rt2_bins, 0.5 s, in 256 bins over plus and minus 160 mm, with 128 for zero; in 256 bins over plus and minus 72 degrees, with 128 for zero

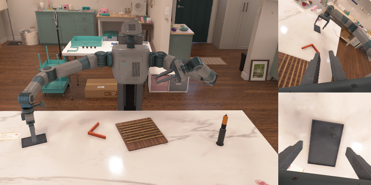R 663 -625 812, 0 1 -100, 92 38 0, 118. L 563 155 1149, -1 -91 -42, -70 -29 65, 24. Base. Camera 1974 -41 1775, -89 5 -45, 5 100 3

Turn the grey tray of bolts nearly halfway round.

0 128 127 107 127 128 128 19 128 128 128 128 128 128 206 128 128 128
